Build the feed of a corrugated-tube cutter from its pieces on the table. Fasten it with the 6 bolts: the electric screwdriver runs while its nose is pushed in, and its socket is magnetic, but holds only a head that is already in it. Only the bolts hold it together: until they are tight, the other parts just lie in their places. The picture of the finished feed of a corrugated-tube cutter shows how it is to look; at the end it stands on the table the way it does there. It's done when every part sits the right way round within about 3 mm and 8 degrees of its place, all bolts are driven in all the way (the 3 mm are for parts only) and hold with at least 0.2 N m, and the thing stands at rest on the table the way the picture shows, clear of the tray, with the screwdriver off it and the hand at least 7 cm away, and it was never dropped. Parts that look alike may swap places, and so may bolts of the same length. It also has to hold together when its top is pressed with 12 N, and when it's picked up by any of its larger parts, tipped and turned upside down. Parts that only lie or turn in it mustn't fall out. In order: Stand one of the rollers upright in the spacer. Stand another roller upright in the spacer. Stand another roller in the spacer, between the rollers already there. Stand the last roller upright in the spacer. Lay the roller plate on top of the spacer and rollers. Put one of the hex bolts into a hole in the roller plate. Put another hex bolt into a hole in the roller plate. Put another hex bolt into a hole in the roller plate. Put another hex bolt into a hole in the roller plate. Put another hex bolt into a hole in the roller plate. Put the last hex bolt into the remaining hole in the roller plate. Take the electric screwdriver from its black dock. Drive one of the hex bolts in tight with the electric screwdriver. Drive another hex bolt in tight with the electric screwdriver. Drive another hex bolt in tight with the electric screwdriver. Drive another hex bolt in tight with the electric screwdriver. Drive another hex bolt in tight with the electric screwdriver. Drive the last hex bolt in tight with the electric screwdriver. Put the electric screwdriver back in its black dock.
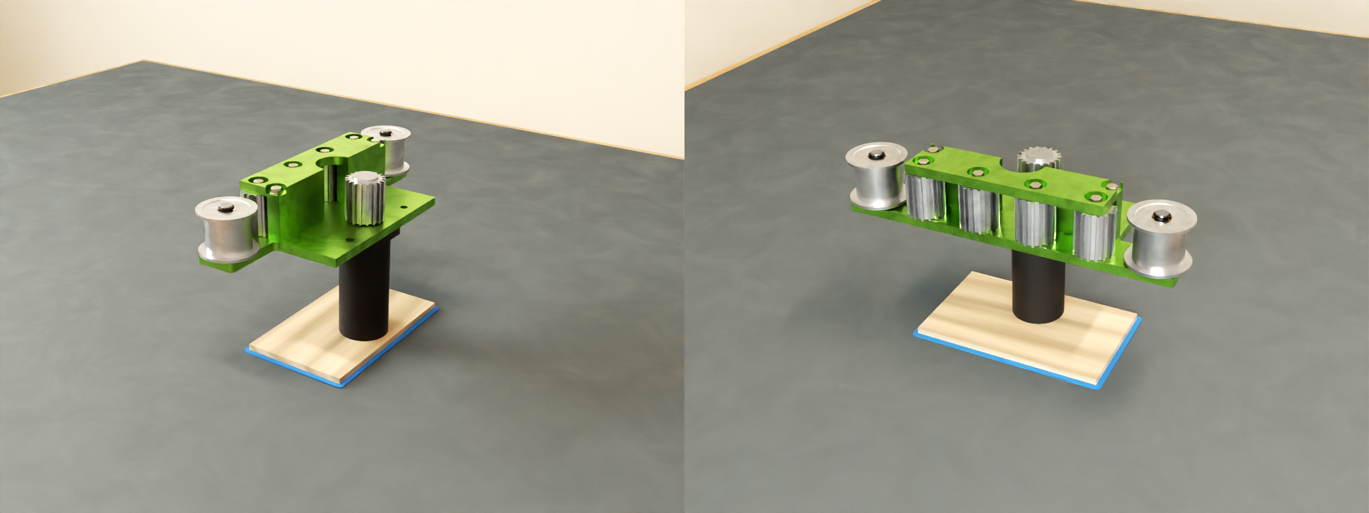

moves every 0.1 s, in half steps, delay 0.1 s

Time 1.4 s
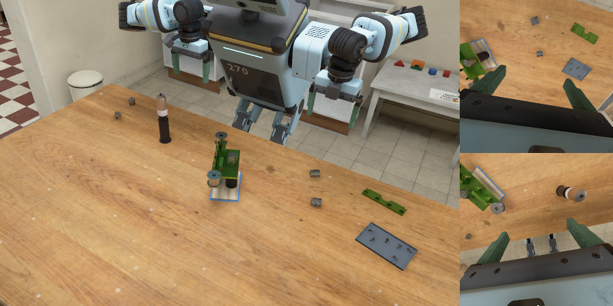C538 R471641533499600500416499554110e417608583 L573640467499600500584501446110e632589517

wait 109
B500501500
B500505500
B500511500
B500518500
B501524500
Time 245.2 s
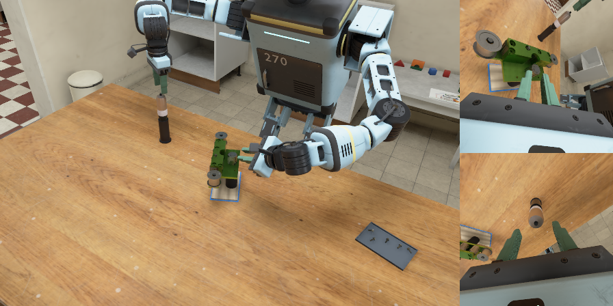C538 R443659547499600501454499589059e431602622 L518674469442550564531440574021e620635467

L587516467526456441500
L587518467523454441500e562456499
L585518466522452443500
L588520466521448445505
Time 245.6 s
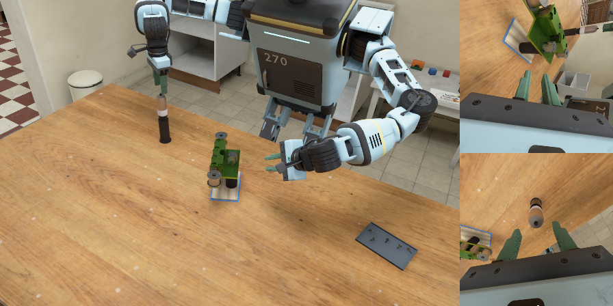C538 R443659547499600501454499589059e431602622 L534677462446562557483426565021e631629466

L588524466520446446500
L586524465518444450500
L585526466518442452500
L586526465517438454500e546474513
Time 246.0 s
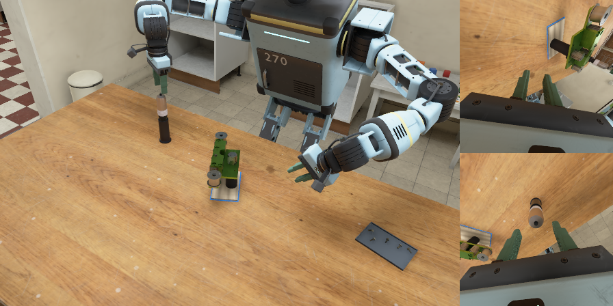C538 R443659547499600501454499589059e431602622 L555683454453576545428438531026e647621469

L588526466514438455500
L589524464512436458503
L589524464511434460500
L588528466510432461500
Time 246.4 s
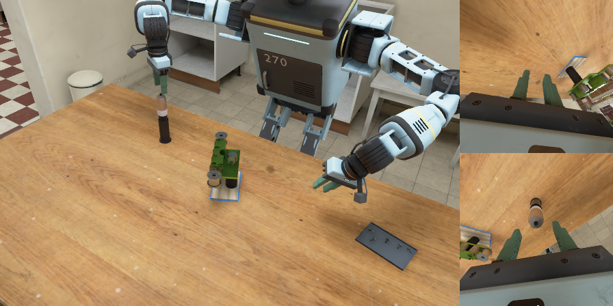C538 R443659547499600501454499589059e431603622 L575688446461586533408464485029e656617473

L584530468508432465494
L580530470508434469500
L575528472504438474500e525492516
L566528473503442476500
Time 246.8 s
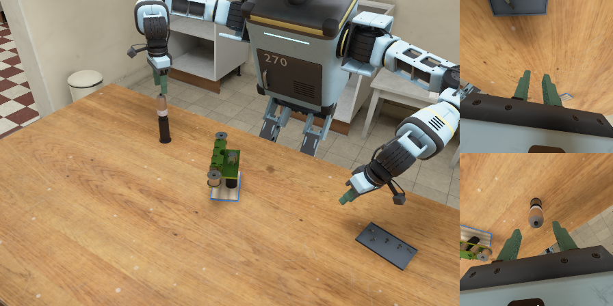C538 R443659547499600501454499589059e431602622 L593695439470593521421488439023e664616477

L558528475501446479500
L552532481500452481500
L544526483499458487500
L537526486499462490500
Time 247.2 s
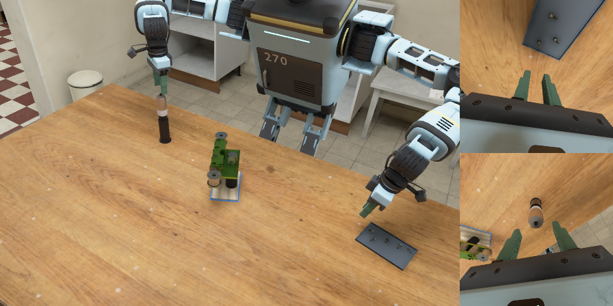C538 R443659547499600501454499589059e431602622 L605701434477597511450498414023e667616480

L532526487499468490500
L525524490498474492500
L520524491499480494500
L514522492499486497500
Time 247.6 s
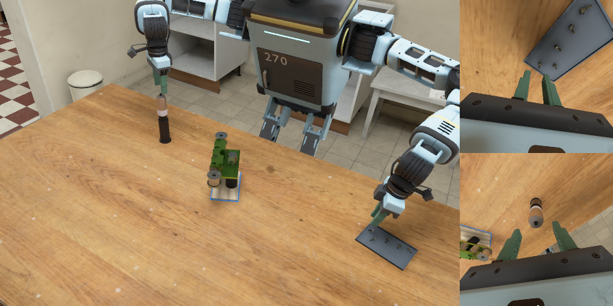C538 R443659547499600501454499589059e431602622 L612706432481598506470500404023e668618480

L508516495499490497500
L504510498
L503506499
hold
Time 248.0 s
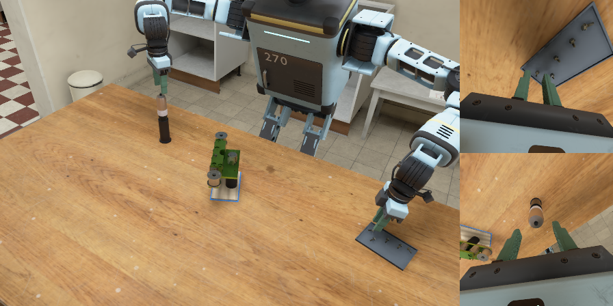C538 R443659547499600501454499589059e431602622 L613709431483598505476501403023e667618480

hold
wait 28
L500502500500500500495
L498504499
L498508499500500500491
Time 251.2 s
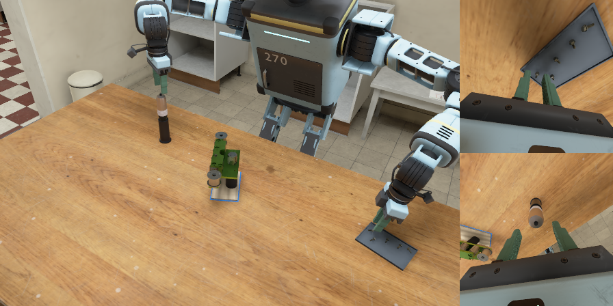C538 R443659547499600501454499589059e431602622 L614710431483598505476501403018e667618480

L499514497
L499518497498500499500
L498518496
L499516497
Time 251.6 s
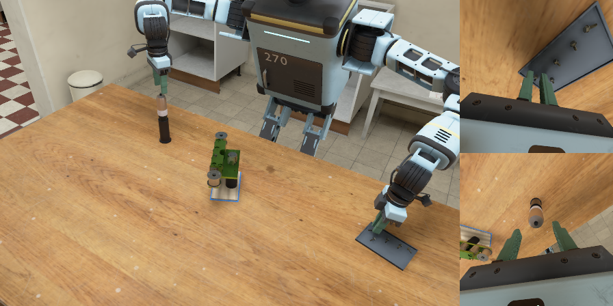C538 R443659547499600501454499589059e431602622 L613713430483598504476500403013e666619479

L501510498
L500506500
hold
hold
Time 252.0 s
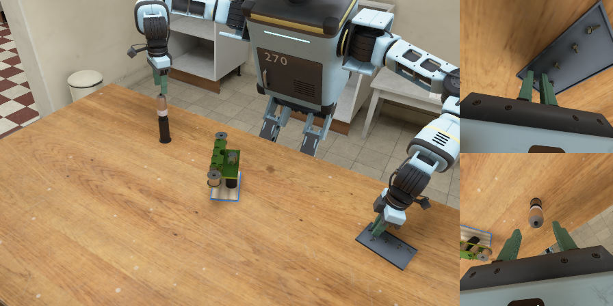C538 R443659547499600501454499589059e431602622 L613715430483598504476500403013e665620478

L500502500500502500486
hold
hold
R500500500
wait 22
L500500500
L499496502
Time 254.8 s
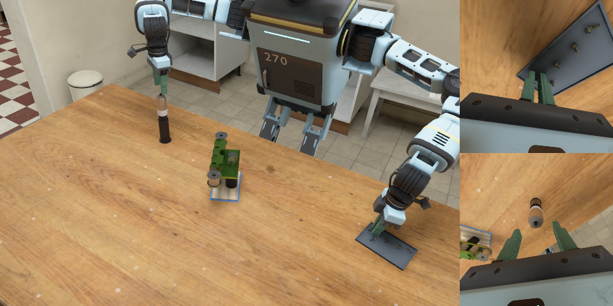C538 R443659547499600501454499589059e431602622 L613715430483598504475500403008e665620478

L493488503500502500500
L487480506497506501500
L482474510493510503500
L473468516491514504500
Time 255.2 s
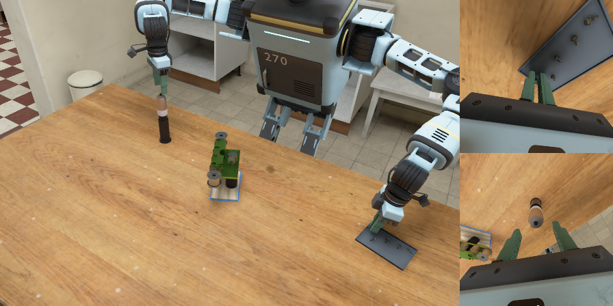C538 R443659547499600501454499589059e431602622 L611711432482598502471497404008e667619479

L460462522488518504500
L450458527485522505500e510482506
L442458532482526505500
L437462536481530504500
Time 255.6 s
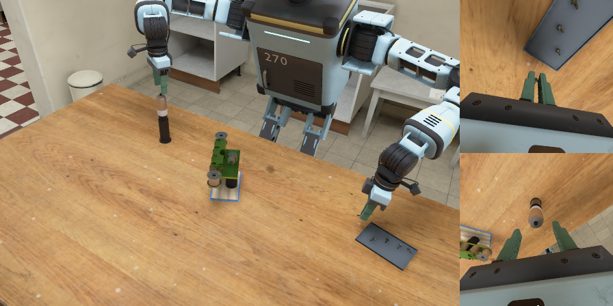C538 R443659547499600501454499589059e431602622 L601702437479598494457486411008e669616481

L434466537479530503500
L430466536479530503500
L428466535479530503500
L431470534477528502500e476488482
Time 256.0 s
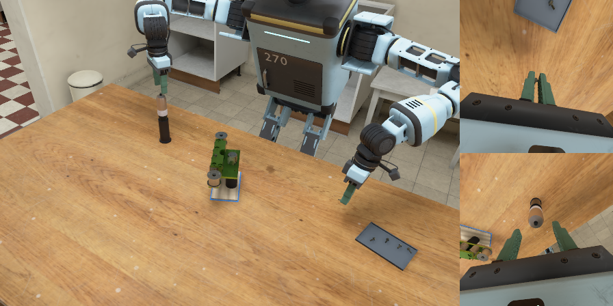C538 R443659547499600501454499589059e431602622 L586695445475595484438471427008e667614480

L431472534478528501500
L430472536477528499500
L430470536477528499500
L432474540478528498500
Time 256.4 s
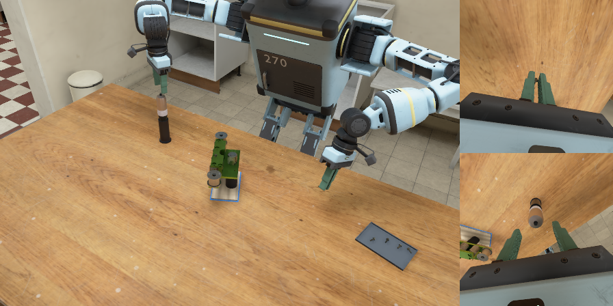C538 R443659547499600501454499589059e431603622 L571688453470592473425460447008e659612475

L432476540476528497500e443486474
L430476539474528496500
L429476541476526497500
L427478544477526495500e416486475
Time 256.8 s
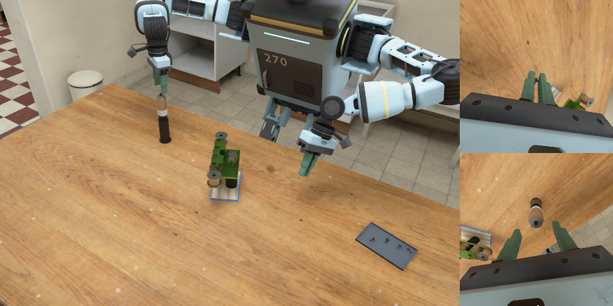C538 R443659547499600501454499589059e431603622 L555683462466587464415455472008e645610469

L427476541475526494500
L426476538474524493500
L429478538474524493500e400482489
Re499500502 L429478538473524490500
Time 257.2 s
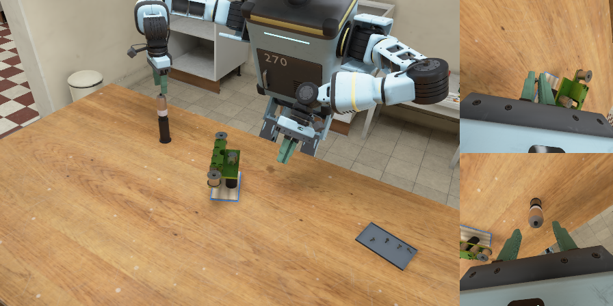C538 R443659547499600501454499589059e431603622 L539678470463581454410457497008e625606465

L430480539473524490500e398482504
L426478538473524490500
L431492542474522488500
L428482539473522490500e399482526
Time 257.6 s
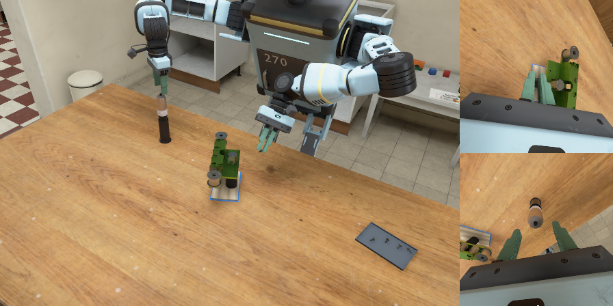C538 R443659547499600501454499589059e431603622 L524674479460574445408467521008e602603467

L429488541474522488500
L429492541473520487500e401488541
L431496542473520487500
L434500541474518488500
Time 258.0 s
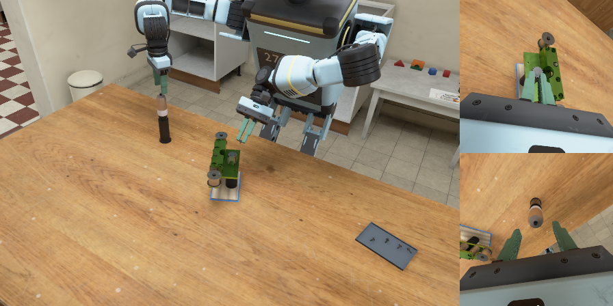C538 R443659547499600500454499589059e431602622 L508671488458565437411482541008e581600475

L443508537477516488500e421502547
Re499506502 L447506531479514489500
L459510524485510490500
L466506516489508495500
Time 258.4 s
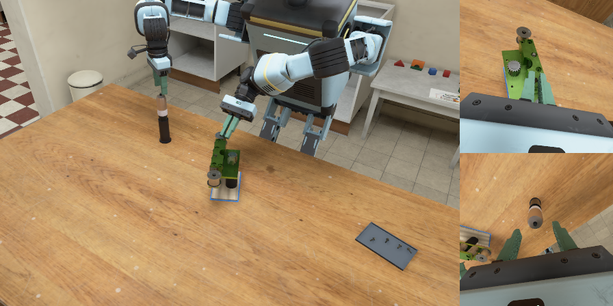C538 R442659547499600500454500589059e431602623 L497673494456558432414496552008e566599485

L483520513493506496500
L490510505
L496508502498500499500
hold
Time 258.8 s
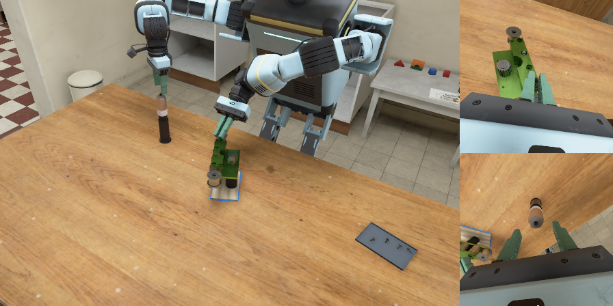C538 R443659547499600501454499589059e431603622 L494676496456557431416500554008e563602487

hold
hold
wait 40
L500506500
L497510501498500499500
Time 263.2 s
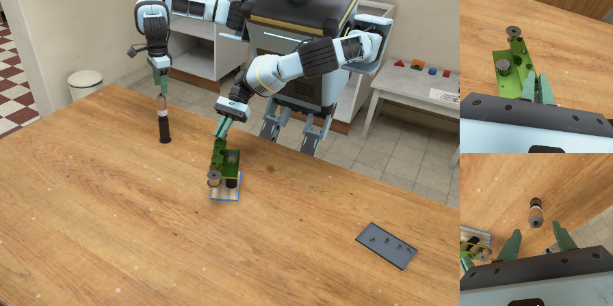C538 R443659547499600501454499589059e431603622 L494676496456557431416500554008e562602488

L497510501
L499506502
L500504500
hold
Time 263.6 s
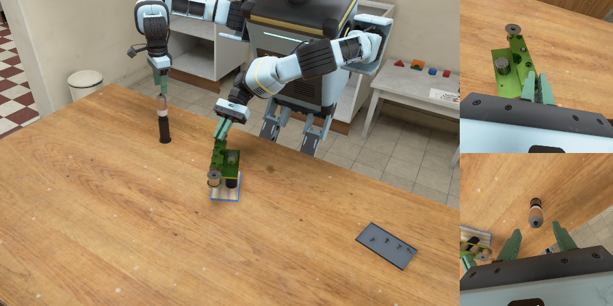C538 R443659547499600501454499589059e431603622 L494678496456557430416501554008e562604488

L498504499
L499504497
L499506497496500502500
L499506497493500503500
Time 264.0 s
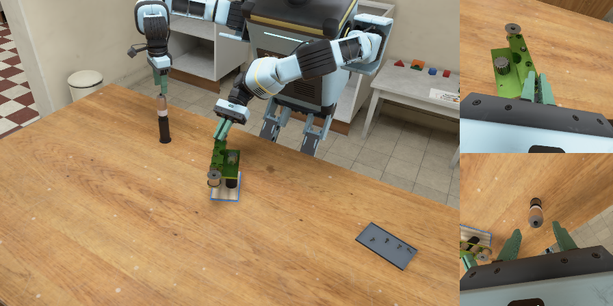C538 R443659547499600501454499589059e431603622 L494678496456556430416501554008e561604488

L500504500490500505500
L500502500487500509500
L502502501487500509500
L502502501489500507500
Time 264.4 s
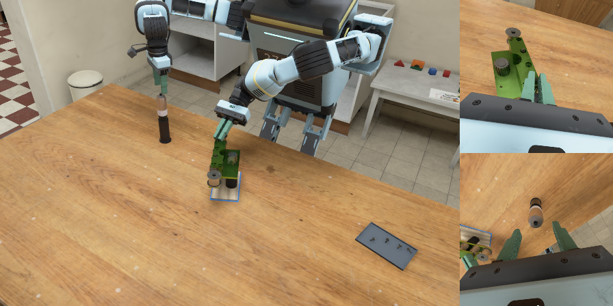C538 R443659547499600501454499589059e431603622 L494678496453547426416501554008e559606490

L502502501
hold
hold
hold
L500502500500500500500
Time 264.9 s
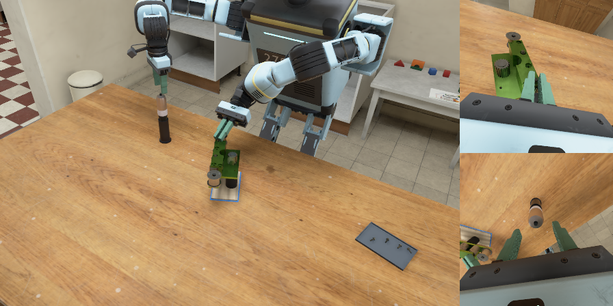C538 R443659547499600501454499589059e431603622 L494678497452543424416501554008e558607491

hold
Le555622447
L500500500500500500514
L508504491500498500505e527554477
L503502495
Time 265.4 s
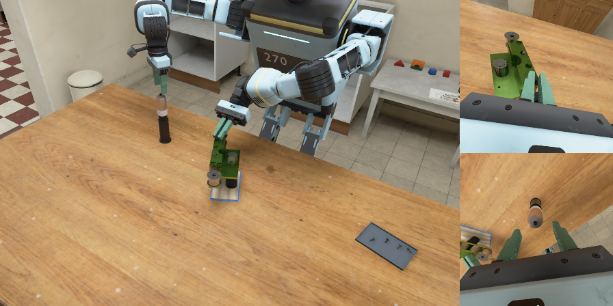C538 R443659547499600501454499589059e431602622 L494678497452543424416500554015e564621485

hold
hold
hold
hold
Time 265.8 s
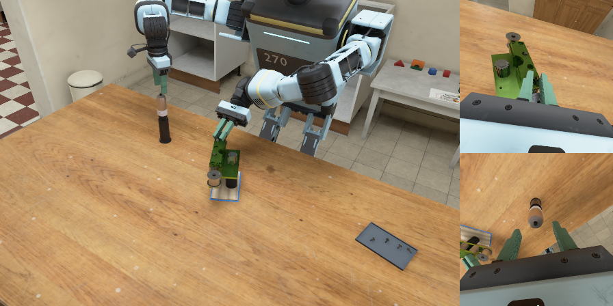C538 R443659547499600501454499589059e431603622 L494678497452543424416501554013e564620485

hold
hold
hold
hold
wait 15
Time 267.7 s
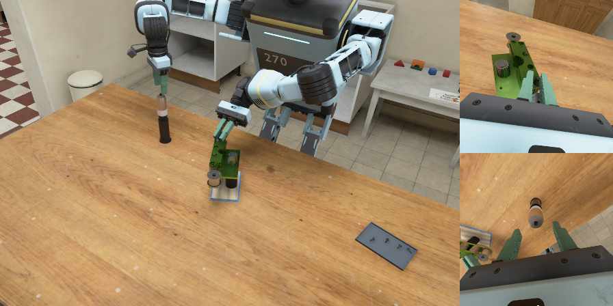C538 R443659547499600501454499589059e431603622 L494678497452543424416501554013e564620485

hold
hold
hold
hold
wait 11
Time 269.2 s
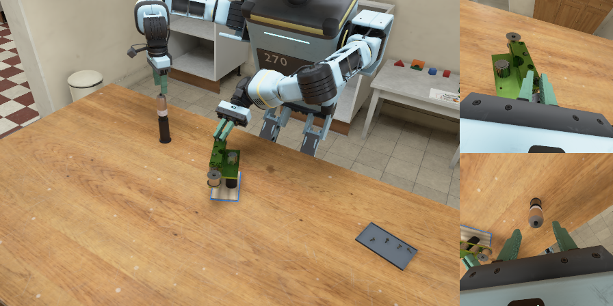C538 R443659547499600501454499589059e431603622 L494678497452543424416501554013e564620485

hold
hold
hold
hold
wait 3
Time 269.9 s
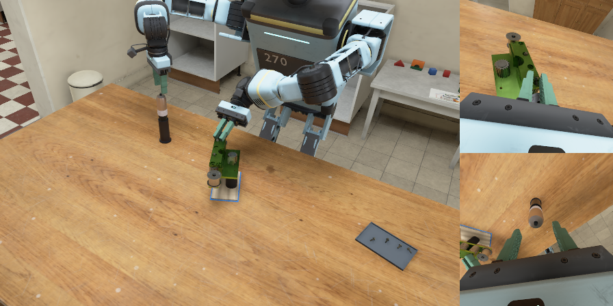C538 R443659547499600501454499589059e431603622 L494678497452543424416501554013e564620485

hold
hold
hold
hold
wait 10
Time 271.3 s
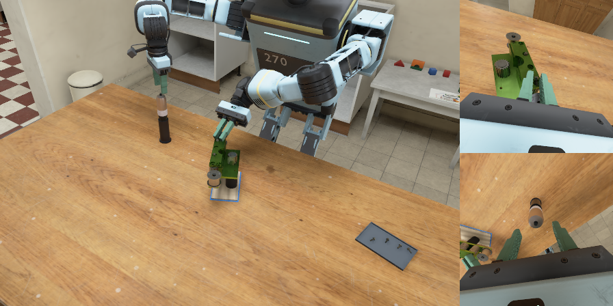C538 R443659547499600501454499589059e431603622 L494678497452543424416501554013e564620485

hold
hold
hold
hold
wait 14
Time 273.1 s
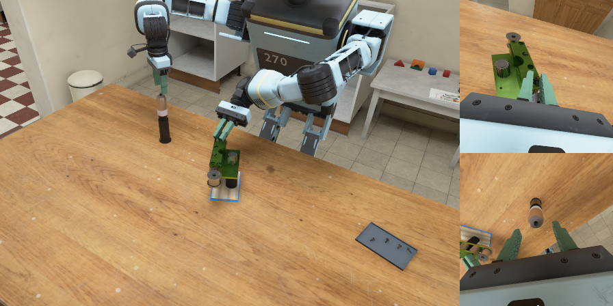C538 R443659547499600501454499589059e431603622 L494678497452543424416501554013e564620485

hold
hold
hold
hold
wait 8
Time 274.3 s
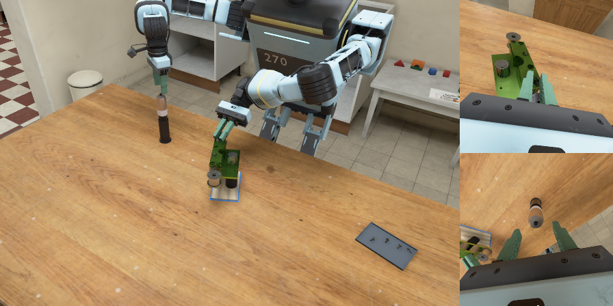C538 R443659547499600501454499589059e431603622 L494678497452543424416501554013e564620485

hold
hold
hold
hold
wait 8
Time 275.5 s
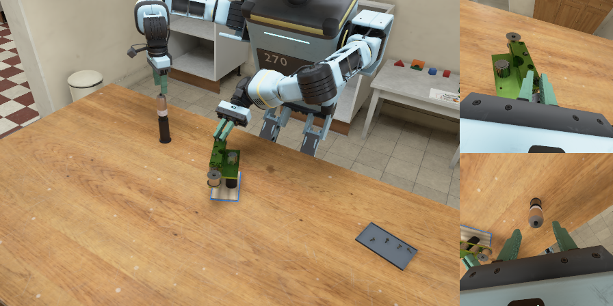C538 R443659547499600501454499589059e431603622 L494678497452543424416501554013e564620485

hold
hold
hold
hold
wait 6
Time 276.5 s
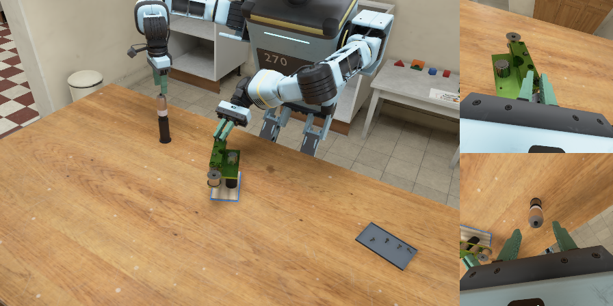C538 R443659547499600501454499589059e431603622 L494678497452543424416501554013e564620485

hold
hold
hold
hold
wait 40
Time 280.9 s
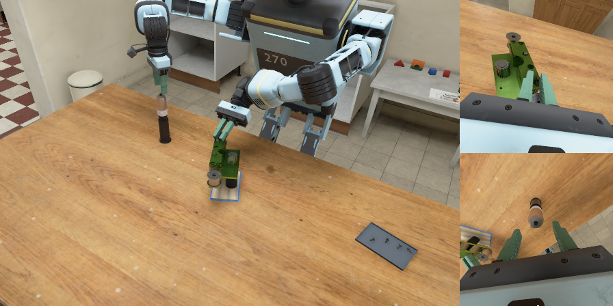C538 R443659547499600501454499589059e431603622 L494678497452543424416501554013e564620485

hold
hold
hold
hold
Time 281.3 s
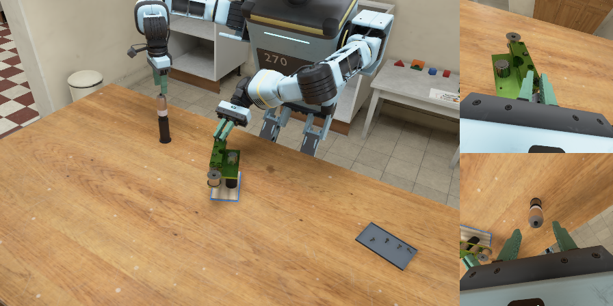C538 R443659547499600501454499589059e431603622 L494678497452543424416501554013e564620485

hold
hold
hold
hold
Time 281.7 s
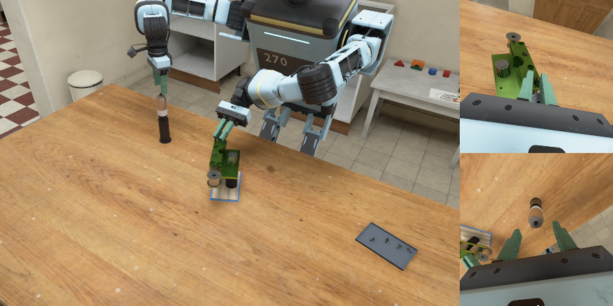C538 R443659547499600501454499589059e431603622 L494678497452543424416501554013e564620485

hold
hold
L500498500e496488502
L500496500
